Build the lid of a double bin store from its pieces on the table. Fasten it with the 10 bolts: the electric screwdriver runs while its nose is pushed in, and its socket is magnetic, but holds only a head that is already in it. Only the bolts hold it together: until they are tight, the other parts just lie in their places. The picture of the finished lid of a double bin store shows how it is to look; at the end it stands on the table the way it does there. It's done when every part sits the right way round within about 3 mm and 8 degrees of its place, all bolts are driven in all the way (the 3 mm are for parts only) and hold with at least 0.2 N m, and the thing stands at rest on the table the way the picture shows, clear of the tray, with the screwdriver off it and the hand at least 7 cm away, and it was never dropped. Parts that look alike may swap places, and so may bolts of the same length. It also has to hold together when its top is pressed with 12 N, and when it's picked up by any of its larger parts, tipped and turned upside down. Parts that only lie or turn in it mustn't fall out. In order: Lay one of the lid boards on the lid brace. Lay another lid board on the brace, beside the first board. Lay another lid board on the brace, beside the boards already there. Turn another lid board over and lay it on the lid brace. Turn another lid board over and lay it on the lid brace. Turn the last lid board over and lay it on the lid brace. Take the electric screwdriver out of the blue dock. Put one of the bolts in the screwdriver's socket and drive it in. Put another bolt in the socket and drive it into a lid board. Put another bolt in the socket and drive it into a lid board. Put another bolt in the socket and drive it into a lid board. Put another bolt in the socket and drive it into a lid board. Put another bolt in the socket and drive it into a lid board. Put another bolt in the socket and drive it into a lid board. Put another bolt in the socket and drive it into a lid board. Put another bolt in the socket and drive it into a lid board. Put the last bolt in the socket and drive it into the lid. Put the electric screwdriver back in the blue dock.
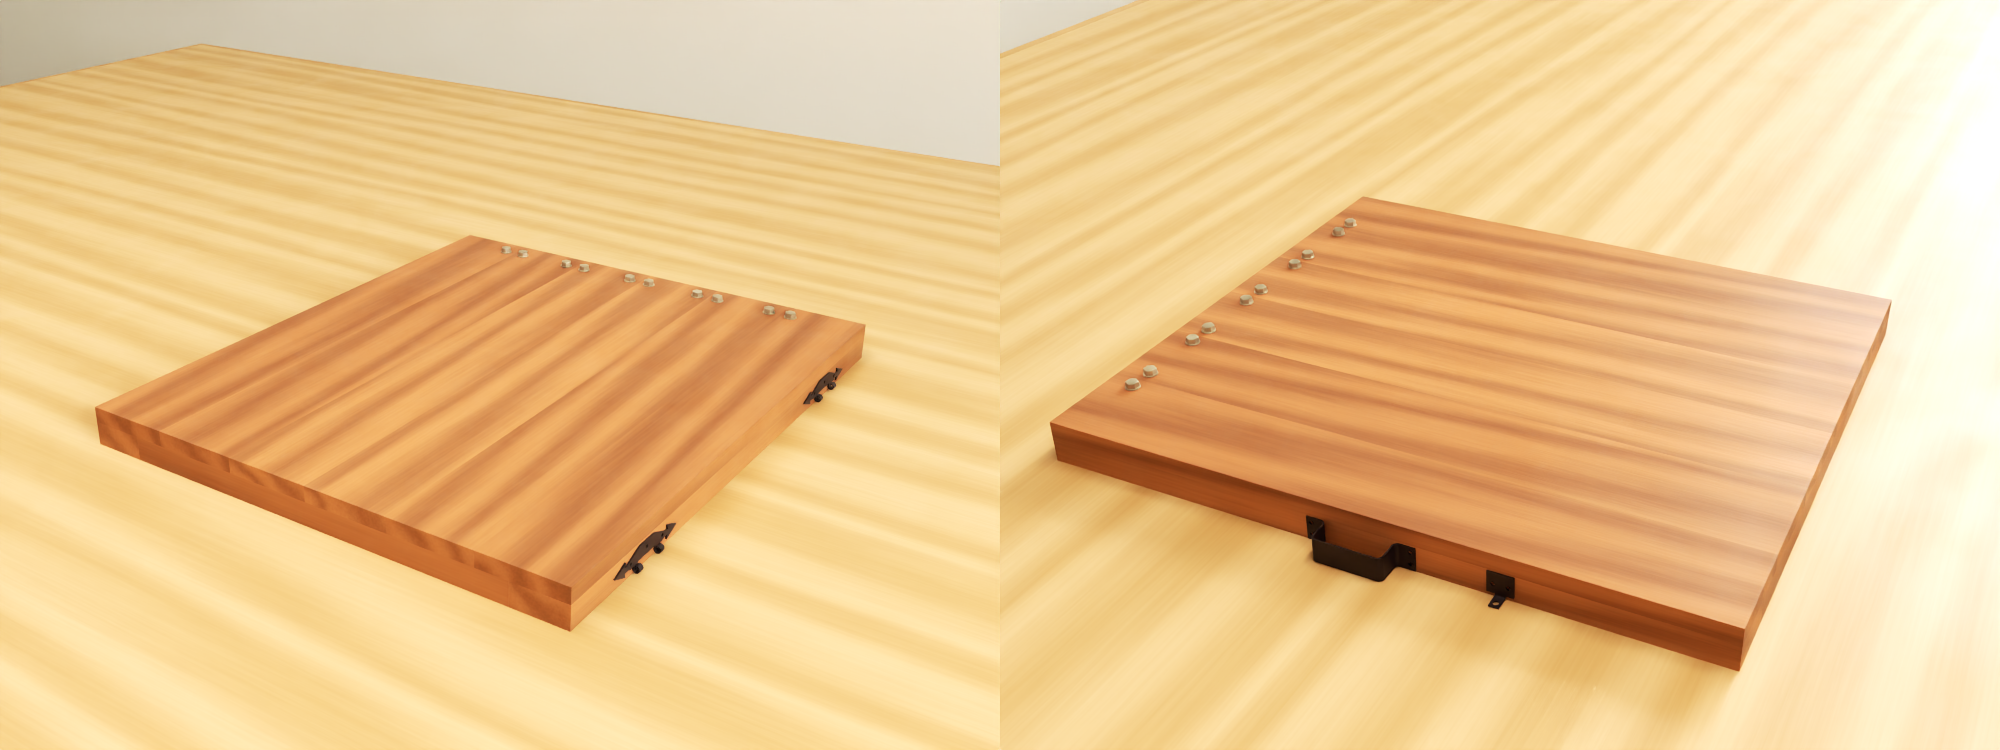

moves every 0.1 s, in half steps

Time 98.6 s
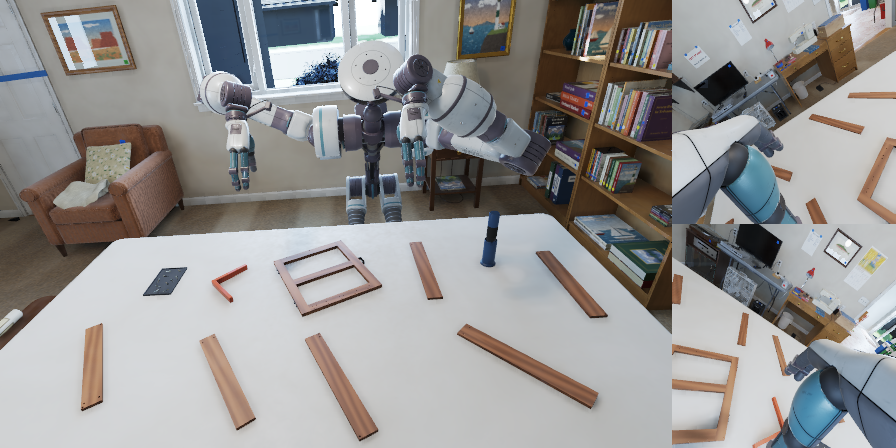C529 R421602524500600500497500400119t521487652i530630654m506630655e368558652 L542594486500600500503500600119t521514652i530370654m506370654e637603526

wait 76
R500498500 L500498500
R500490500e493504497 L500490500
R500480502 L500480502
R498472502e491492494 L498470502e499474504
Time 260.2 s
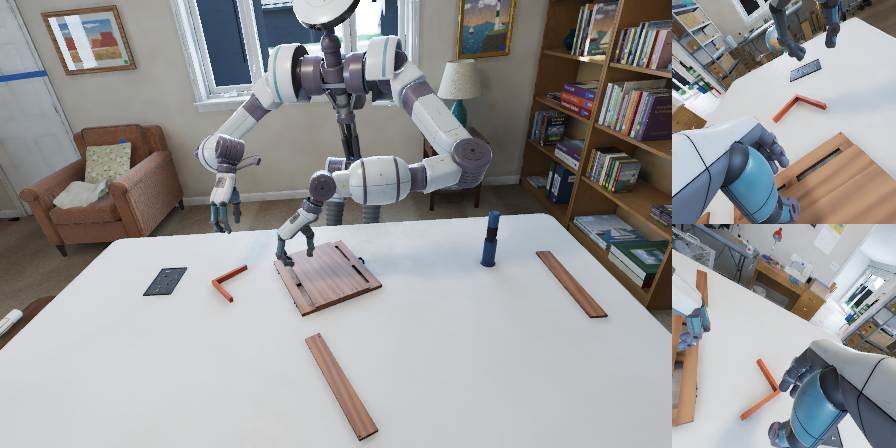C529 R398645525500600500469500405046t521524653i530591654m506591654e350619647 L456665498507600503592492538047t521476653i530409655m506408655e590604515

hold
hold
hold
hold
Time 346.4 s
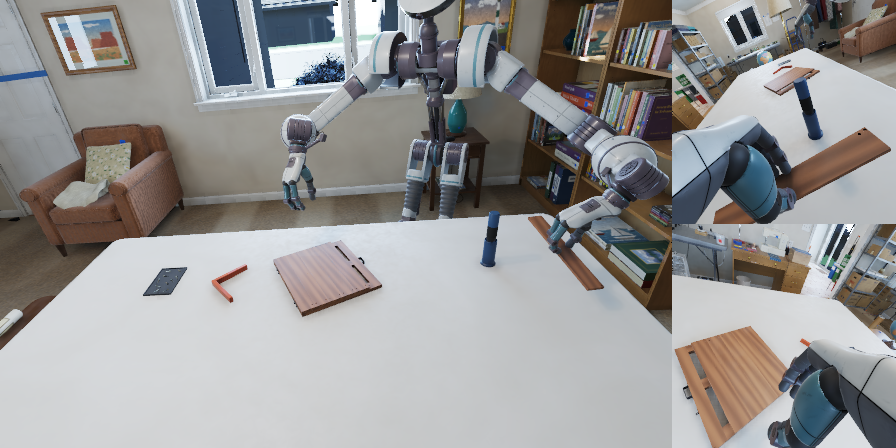C529 R462640549527596498441515421047t522524653i530591655m506592655e452615682 L653657481494598520598502518024t521463652i530421654m506416654e719611576

R526490499497514466500 L461432555528482506500
R528490498497514466500 L457440558528482506500
R528492498496512464500 L452446561528480506500
R526490499495512464500 L448452564528480506500
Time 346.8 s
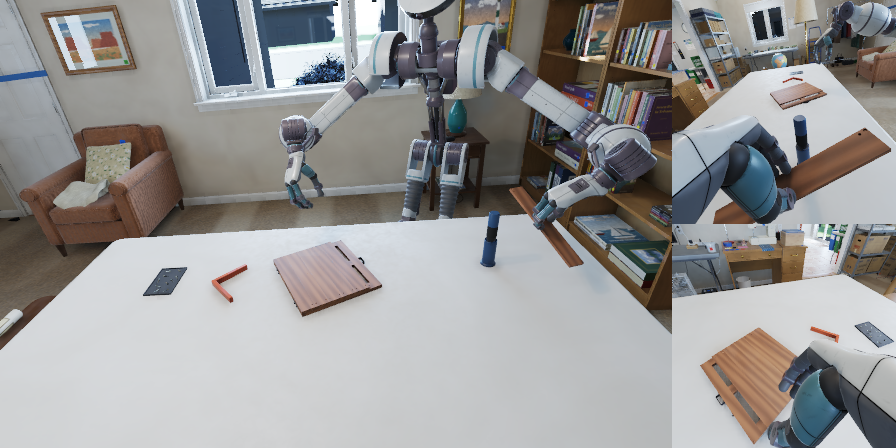C529 R469637548551586492439529426047t522524653i530591655m506592655e455619682 L644643495487592537595501532024t521463652i530421654m506416654e723610580

R526494499493514467500 L444458565528482508500
R528494498493514467500 L442462565526482509500
R531494500493514465500 L438468564526480507500
R531494500491514467500 L436468565528480506500
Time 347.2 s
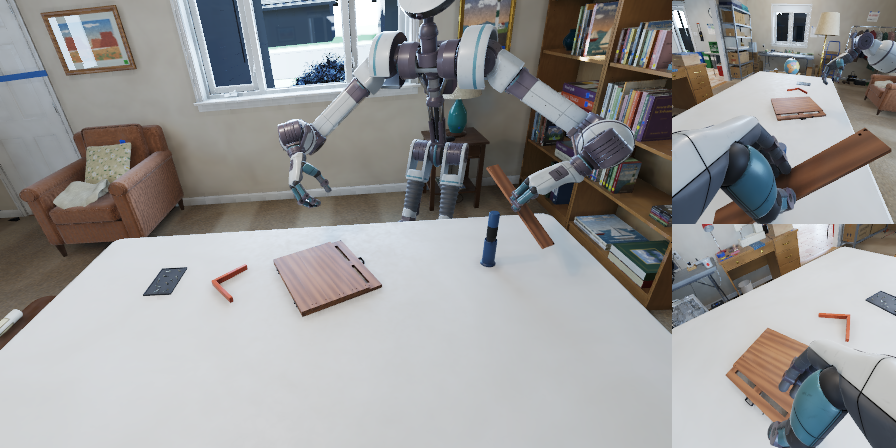C529 R476635547570569482441541430047t522524653i530591655m506592655e460626685 L631634510476582552589498545024t521463652i530421654m506416654e725612585

R531496500489514468500 L432472564528480506500
R532494497489514468500 L429476560526480507500
R532496497489512468500 L426480555526482509500
R532494497487512468500 L423484551528482508500
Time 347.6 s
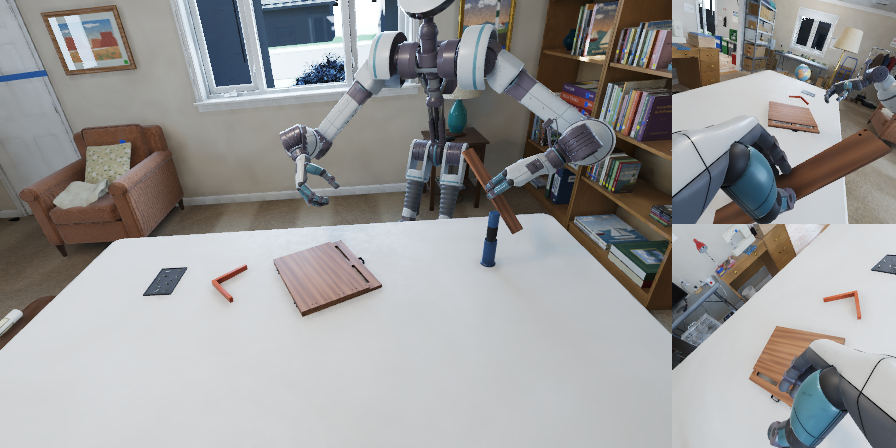C529 R483633546582549470445550433047t522524653i530591655m506592655e467633689 L615628523464569563582491557024t521463652i530421654m506415654e724617589

R532498497487514466500 L418488548528480506500
R532498495485514466500 L413490545526480507500
R534498495485514468500 L410492539526480507500
R534498495485514468500 L409494534526480507500
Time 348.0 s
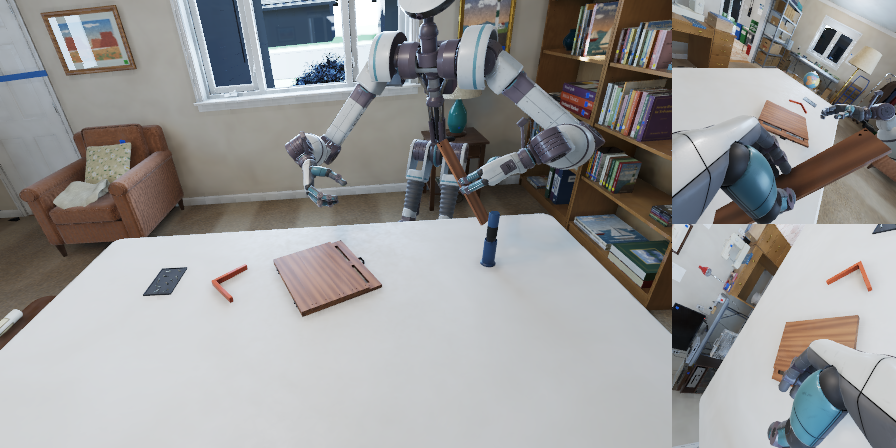C529 R490631545587524457451555432047t522524653i530591655m506592655e477643693 L595625533452554569574482565024t521463652i530421654m506415654e719623590

R535500493486512470500 L408496528526480507500
R537502490487510476500 L405498522526480507500
R534498489488510482500 L403500514524478505500
R532500489491506488500 L402504510524478505500
